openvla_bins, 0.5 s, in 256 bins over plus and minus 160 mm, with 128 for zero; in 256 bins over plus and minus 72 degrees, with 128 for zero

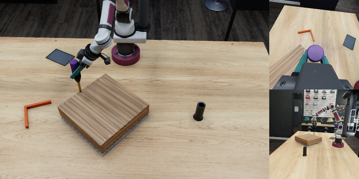R -275 -77 1226, -62 50 60, 4 -75 66, 36. Camera 1080, -1 -67 -74

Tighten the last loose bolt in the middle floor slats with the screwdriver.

128 128 128 128 128 128 3
